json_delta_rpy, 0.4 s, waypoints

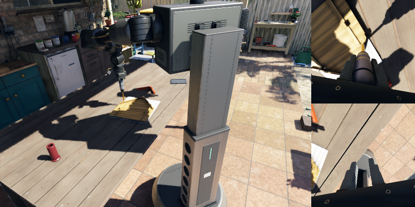R 450 -171 237, 0 0 -100, 0 -100 0, 25. L 532 294 163, 0 -1 -100, 100 5 0, 32. Base. Camera -753 518 767, 80 -30 -51, -38 -93 -4

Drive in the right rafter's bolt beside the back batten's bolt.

{"right": {"position": {"x": 0.5, "y": 0.1, "z": -0.2}}, "left": {"position": {"x": -0.1, "y": 1.2, "z": -5.8}, "rotation": {"roll": 0.0, "pitch": 0.1, "yaw": 0.0}, "grip": 0.00}, "base": {"forward": 0.0, "left": 0.0, "turn_left": -0.1}}
